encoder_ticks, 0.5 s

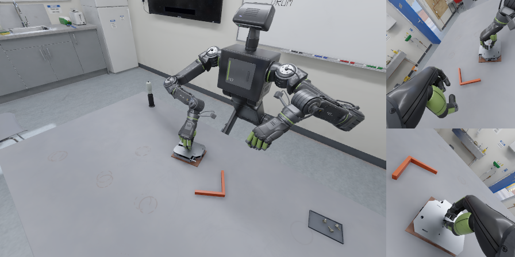R joints 59 27 -77 106 29 -75 63, 490 -19 56, 3 2 -100, 96 27 3, 3, tips 15 37 124, 24 55 125, 6 55 126, -10 43 56, -22 42 51. L joints 55 69 -36 111 86 -77 0, 461 304 243, -1 -1 -100, -82 57 0, 12, tips 17 -28 107, 17 -67 108, 6 -43 74, -10 -40 66, -21 -39 59. Torso joints 382. Base. Camera 993 422 714, -60 -50 -63, -65 76 2
2717,2351,1167,3252,2376,1196,2762,3,15,37,124,24,55,125,6,55,126,-10,43,56,-22,42,51,2672,2836,1644,3307,3026,1176,2052,12,17,-28,107,17,-67,108,6,-43,74,-10,-40,66,-21,-39,59,382,0,0,2048

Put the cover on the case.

2715,2346,1162,3239,2371,1208,2751,1,16,49,120,23,49,123,6,48,123,-10,44,55,-21,42,51,2672,2837,1644,3307,3026,1176,2052,12,17,-27,107,18,-66,108,6,-43,74,-10,-40,66,-21,-39,59,382,0,0,2048
